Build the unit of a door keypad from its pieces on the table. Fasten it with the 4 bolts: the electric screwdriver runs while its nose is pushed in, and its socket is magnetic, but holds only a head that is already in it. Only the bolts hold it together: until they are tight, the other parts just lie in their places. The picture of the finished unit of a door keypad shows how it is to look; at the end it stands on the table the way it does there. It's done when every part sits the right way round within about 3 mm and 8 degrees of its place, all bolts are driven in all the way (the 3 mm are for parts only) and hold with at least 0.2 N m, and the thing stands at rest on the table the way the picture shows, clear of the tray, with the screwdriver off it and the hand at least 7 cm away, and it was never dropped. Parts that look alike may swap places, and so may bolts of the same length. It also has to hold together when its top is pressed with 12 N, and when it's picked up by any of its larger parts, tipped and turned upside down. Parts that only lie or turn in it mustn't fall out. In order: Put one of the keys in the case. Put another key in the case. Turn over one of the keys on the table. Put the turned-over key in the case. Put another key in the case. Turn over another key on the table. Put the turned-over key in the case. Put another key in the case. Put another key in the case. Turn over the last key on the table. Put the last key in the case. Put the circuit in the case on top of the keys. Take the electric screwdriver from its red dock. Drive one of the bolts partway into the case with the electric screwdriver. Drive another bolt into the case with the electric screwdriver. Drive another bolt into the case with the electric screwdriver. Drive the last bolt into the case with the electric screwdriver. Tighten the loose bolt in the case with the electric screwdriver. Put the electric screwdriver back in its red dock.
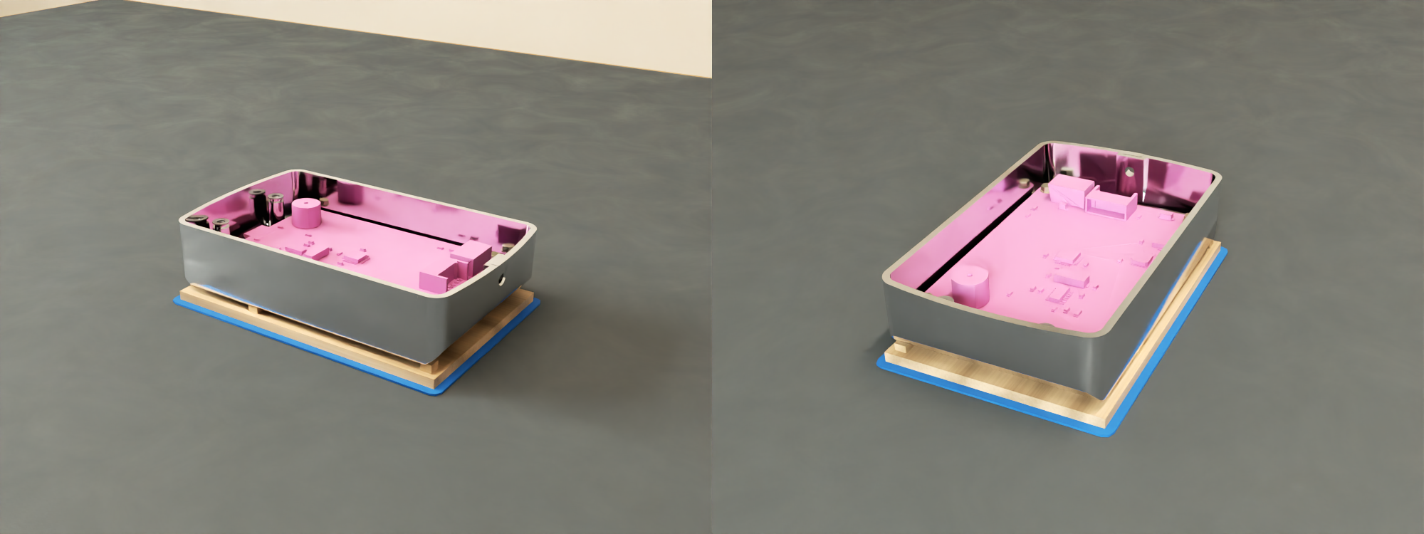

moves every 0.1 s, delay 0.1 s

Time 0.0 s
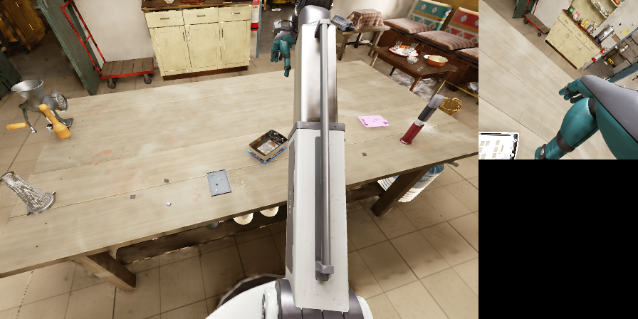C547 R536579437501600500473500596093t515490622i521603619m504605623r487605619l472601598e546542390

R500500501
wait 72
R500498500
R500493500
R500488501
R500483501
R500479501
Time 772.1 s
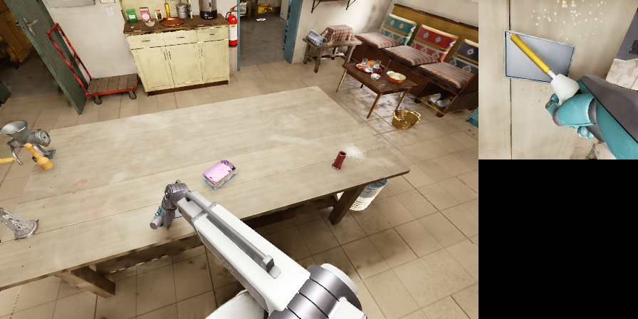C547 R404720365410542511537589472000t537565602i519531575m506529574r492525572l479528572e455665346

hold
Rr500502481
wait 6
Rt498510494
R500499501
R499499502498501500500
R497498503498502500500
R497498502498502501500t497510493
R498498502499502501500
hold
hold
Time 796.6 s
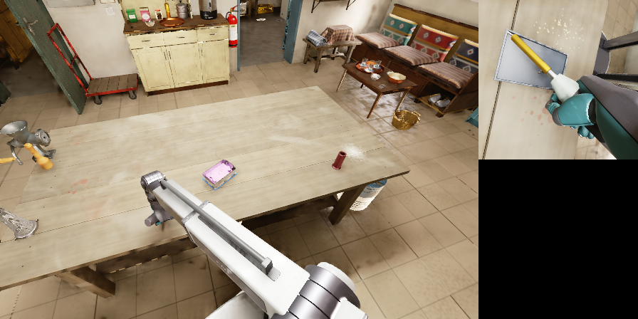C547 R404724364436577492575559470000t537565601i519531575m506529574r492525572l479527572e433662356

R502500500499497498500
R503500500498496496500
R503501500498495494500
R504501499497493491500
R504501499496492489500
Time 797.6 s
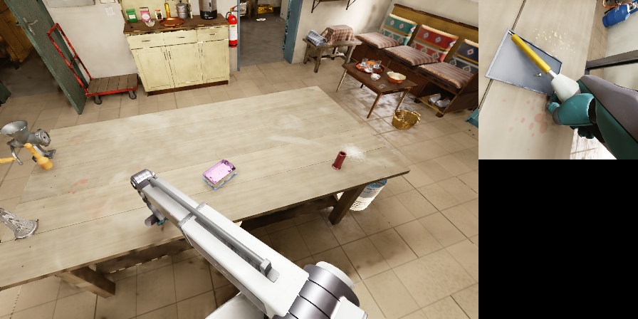C547 R408726361461589475592534479000t537566601i519531575m506529574r492525572l479527572e420665360

R505500500496492489500
R505501500496493490500
R504500500496494492500
R503500501497496494500
hold
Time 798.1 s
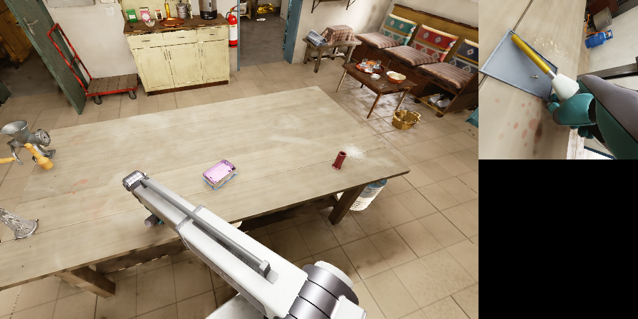C547 R411727360480592467598517487000t537566601i519531575m506529574r492525572l479527572e413668362

Ri500500478
Rt496508495
hold
hold
hold
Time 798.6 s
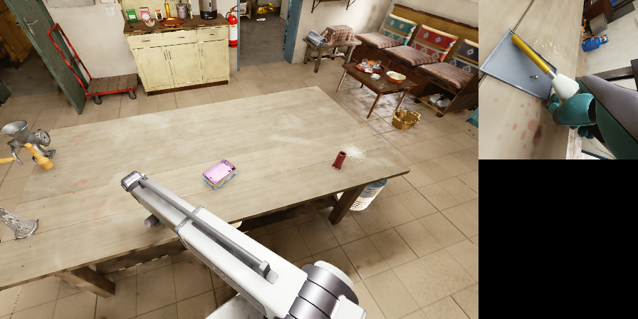C547 R411727360482592466598515488000t537566601i519531575m506529574r492525572l479527572e413668362

Rm500500491
hold
hold
hold
hold
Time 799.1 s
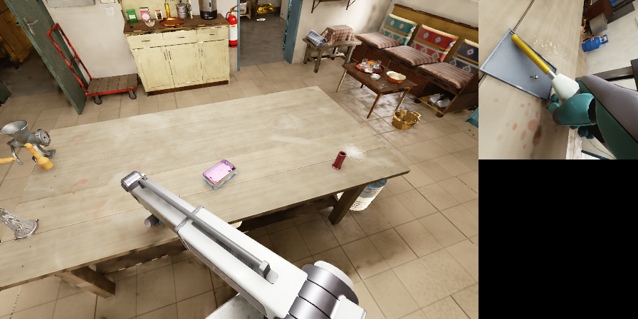C547 R411727360482592466598515488000t536566601i519531575m505529574r492525572l479527572e413668362

hold
Rt497508495
hold
hold
hold
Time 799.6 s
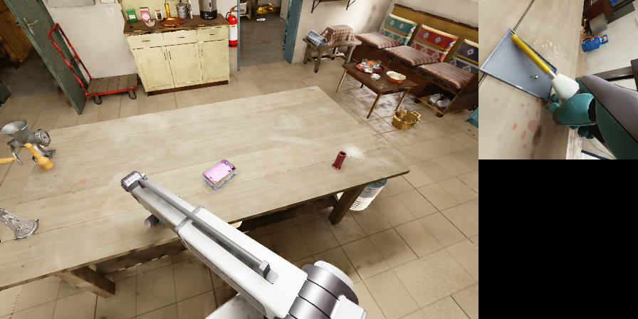C547 R411727360482592466598515488000t536566601i519531575m505529574r492525572l479527572e412668362

hold
Rt498508495
hold
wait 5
Rr499501479
hold
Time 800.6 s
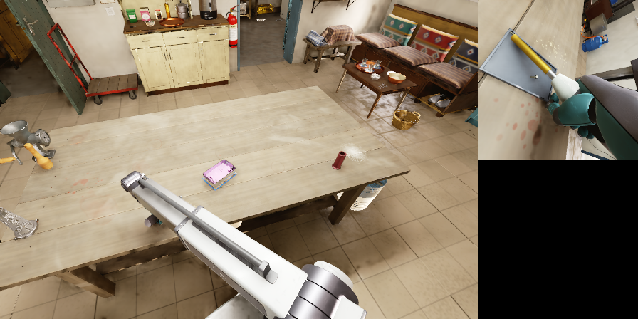C547 R411727360482592466598515488000t537566601i519531575m505529574r492525572l479527572e412668362

hold
hold
Rr500502479
hold
R500499502t497508496
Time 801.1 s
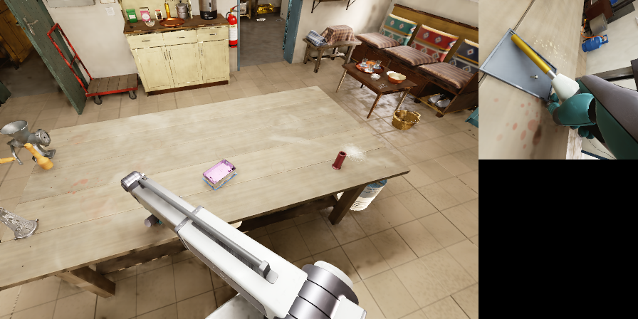C547 R411727360482592466598515488000t537566601i519531575m505529574r491525572l479527572e412668362

R499498502500501500500r501502479
R499497501
R499494499
R499492497500500502500
R498491496501501503500
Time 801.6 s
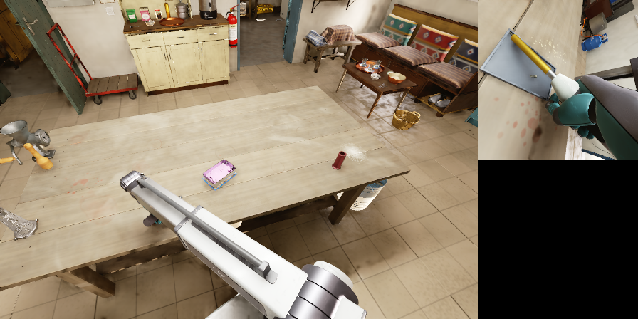C547 R410725359481592467598516487000t537565602i519531575m505529574r492525572l479527572e412666361

R496493496502503506500
R495494497502505508500
R495495498503506510500
R494495499504507511500
R494495499504507511500
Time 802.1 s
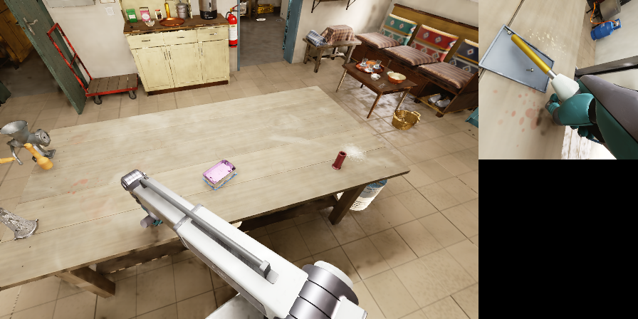C547 R407723358467590473594529481000t537565602i519531575m505529574r492525572l479527572e416663358

R495494499504506511500
R495494499504506511500
R495494499504506511500
R496495500503505509500t496509494
R498497500502503506500
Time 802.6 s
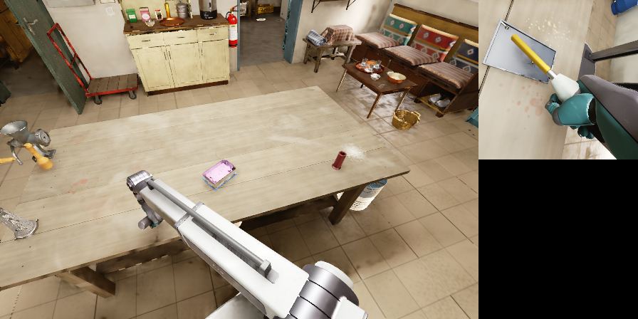C547 R402721357447584484584548474000t537565602i519531575m505529574r492525572l479527572e424659354

R500498500501502503500r500501479
hold
hold
Rt497508495
hold
hold
hold
hold
hold
hold
hold
hold
Rt498508495
hold
Rr500502480
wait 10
Rt497508496
hold
hold
hold
hold
hold
hold
hold
R503498500500498500500t496509494
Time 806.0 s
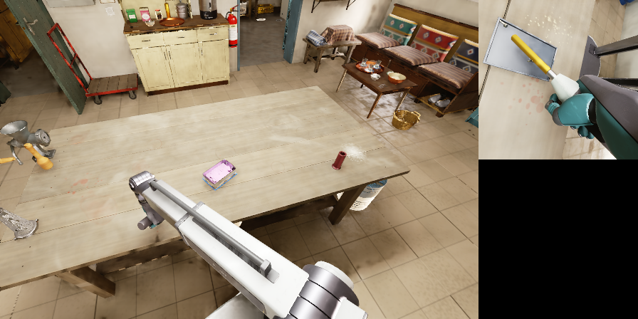C547 R402720357444581486581552472000t537565602i519531575m505529574r492525572l479527572e427658353

R506498499501495501500m501500491
R512497496502490502500
R517498494503486503500
R521499494504483504500
R523500495504482504500t497508495
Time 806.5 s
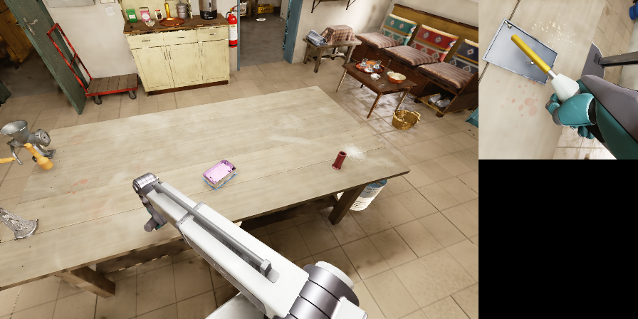C547 R407720355443580480582555488000t537565602i519531575m506529574r492525572l479527572e431657350

R524501496504482503500m500500491
R525501497504482503500i501500479
R524501499504482503500
R524502500504482502500
R524502502504482501500
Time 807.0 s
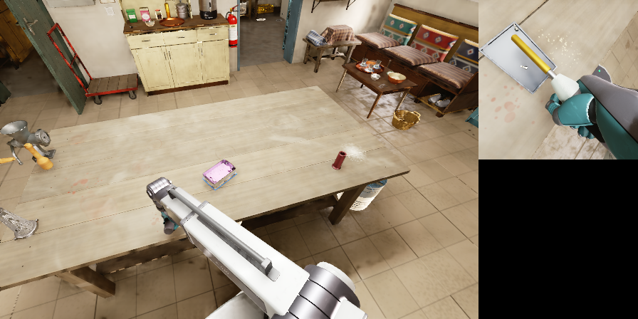C547 R419721353447578467577561519000t537565602i519531575m506529574r492525572l479527572e444657345

R523502504504481501500r500502479
R522502506504481501500
R522502508504482501500
R522502510505482501500i500500478
R522502511505482500500
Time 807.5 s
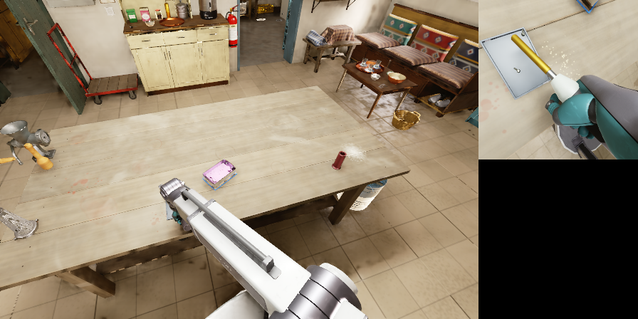C547 R431723355458579455564561547000t537565602i519531575m506529574r492525572l479527572e454658344

R521502513505482499500
R519502513504481499500m500500491
R519502514505481499500t498508495
R518501515505482499500
R517501517505482499500
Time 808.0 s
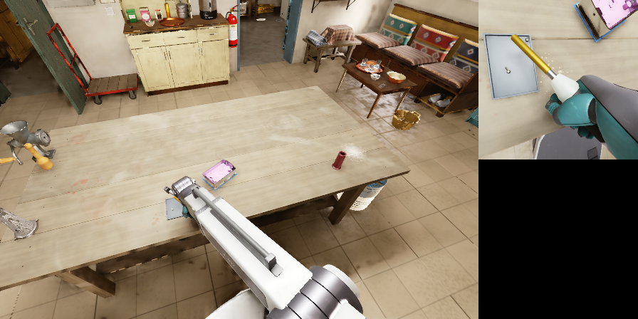C547 R443725362476583450541556572000t537565602i519531575m506529574r492525572l479527572e463659347

R516500519505482498500
R515500519505482498500
R514499519505482498500
R512499520505481497500
R511499522505481497500
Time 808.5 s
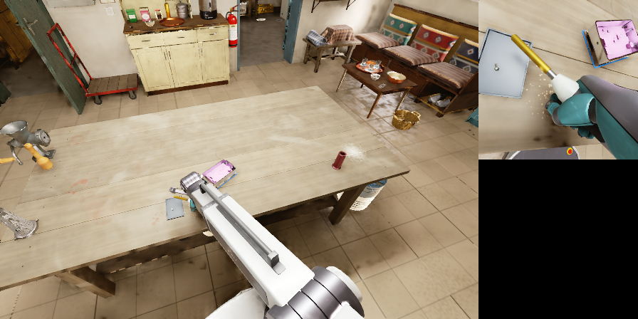C547 R451725370494587451518550585000t537565602i519531575m506529574r492525572l479527572e467660351

R509498523505482497500
R508497523506482497500
R506496523506482497500
R504495523505482496500
R502494523505482496500t497508496
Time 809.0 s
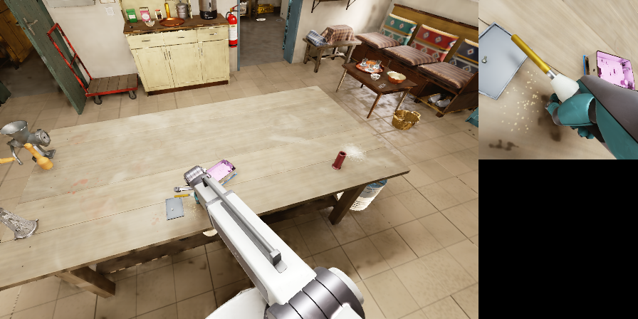C547 R456724384517590461488541590000t537565602i519531575m506529574r492525572l479527572e468659359

R502494523506482496500i499500478
R501494523506482495500
R499492523506483495500
R497491522505483495500
R497491521505482495500
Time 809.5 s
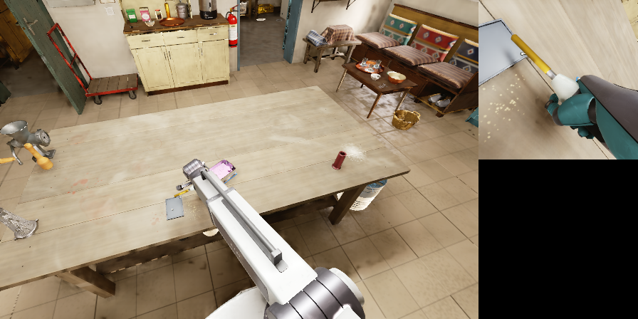C547 R456721396535591477462536585000t537565603i519531575m506529574r492525572l479527572e466658365

R495491520505482495500
R493491520506483495500i500500479m499500492
R490491519506483495500t496508494
R489491517505483494500
R488491517505482494500r501502479
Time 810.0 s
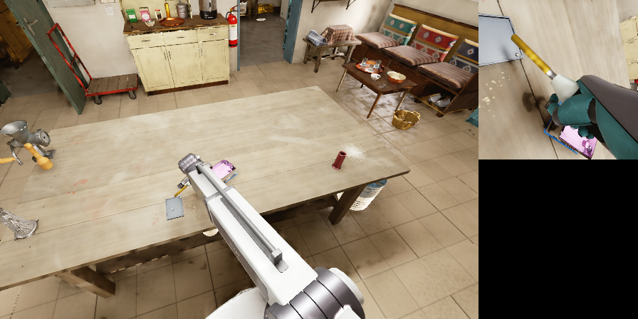C547 R453717406548588497442534574000t537565602i519531575m505529574r492525572l479527572e462656368

R488491516505482494500m500500492
R487490515505483494500
R487490514505484494500i501500478
R491493509503489496500m501500492
Rt497507496
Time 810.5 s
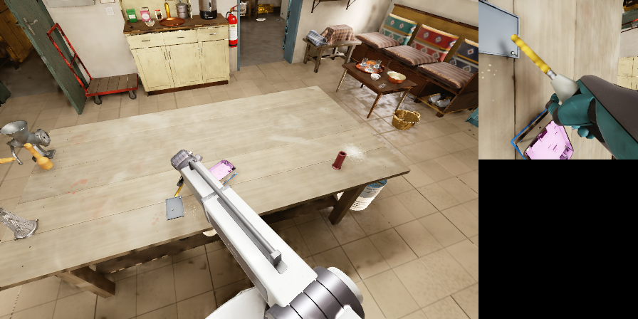C547 R446712414556581519427537557000t536566601i519531575m505529574r492525572l479527572e456654371

hold
hold
R500499501500500501500r500501479
hold
R494496504502494499500
R487493507504488496500
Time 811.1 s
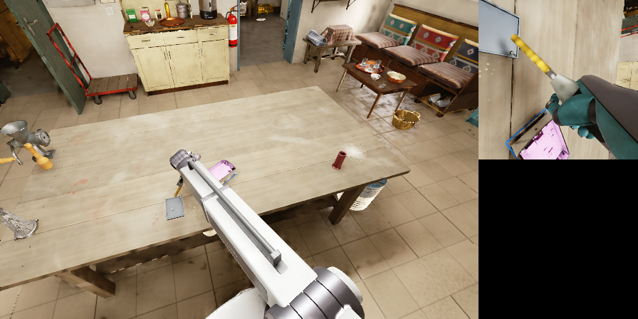C547 R445712415556580523424537554000t536566601i519531575m506529574r492525572l479527572e454654372

R482491509504484494500i500500479
R481491509505483493500
R480491508505483493500
R480491506505483493500t498508496
R480491505505483492500
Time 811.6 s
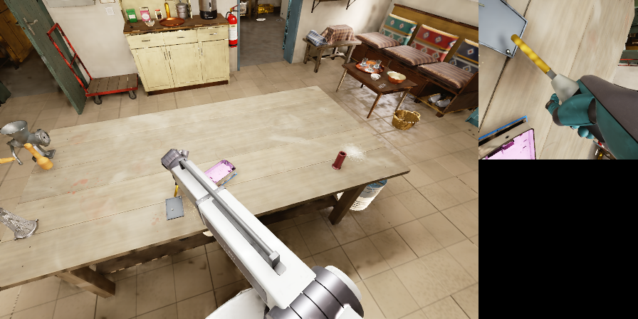C547 R435708420556570544417543535000t536566601i519531575m506529574r492525572l479527572e448653371

R480492503505483492500
R479494501505483492500m500500491
R479495500505484492500
R479496499504484492500
R478496497504484492500
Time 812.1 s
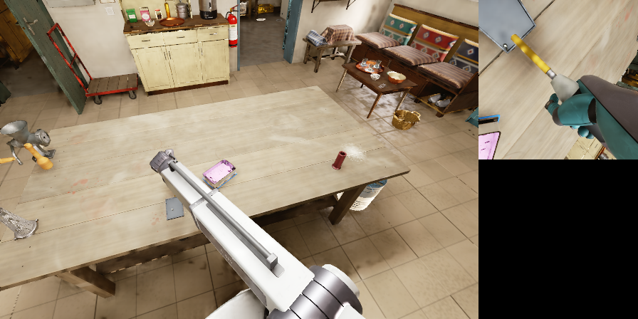C547 R424704422549556566418555515000t537565602i519531575m506529574r492525572l479527572e440653369

R478496496504483492500
R478497494504483492500
R480499492504484492500
R480500491505484492500
R480500490505484492500i499500478
